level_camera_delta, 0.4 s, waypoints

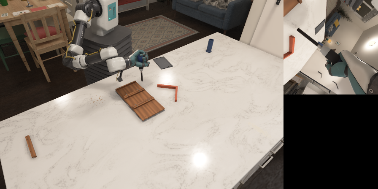R 50 609 954, 99 9 -6, 5 6 100, 0, tips 36 65 102, 20 36 72, 5 35 71, -9 31 68, -24 37 53. Base. Camera 832, -1 67 74, 100 1 0

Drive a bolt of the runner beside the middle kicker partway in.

R500499501500500501500t498508494i499508479m498508479r499510478l510505514 B479443500
